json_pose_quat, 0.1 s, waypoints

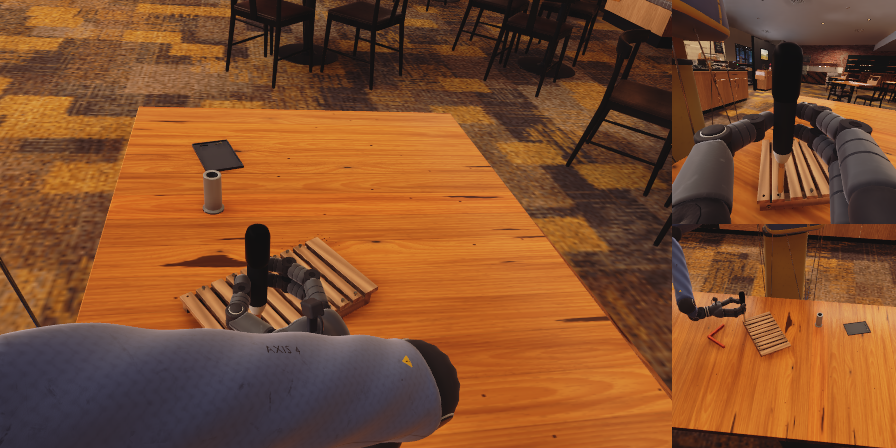R 511 -444 190, -5 100 0, 100 5 0, 23, tips 0 -23 176, 15 22 178, -15 23 177. Base. Camera 275 -962 708, 46 67 -58, 86 -50 10
{"arm": {"position": [0.511, -0.444, 0.190], "rotation": [0.512, -0.487, -0.514, -0.486], "gripper": 0.023, "thumb": [0.000, -0.023, 0.176], "index": [0.015, 0.022, 0.178], "middle": [-0.015, 0.023, 0.177]}, "base": [0.000, 0.000, 0.000]}

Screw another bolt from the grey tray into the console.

{"arm": {"position": [0.510, -0.443, 0.200], "rotation": [0.515, -0.480, -0.516, -0.488], "gripper": 0.008, "thumb": [0.000, -0.001, 0.167], "index": [0.015, 0.004, 0.172], "middle": [-0.015, 0.005, 0.171]}, "base": [0.000, 0.000, -0.001]}
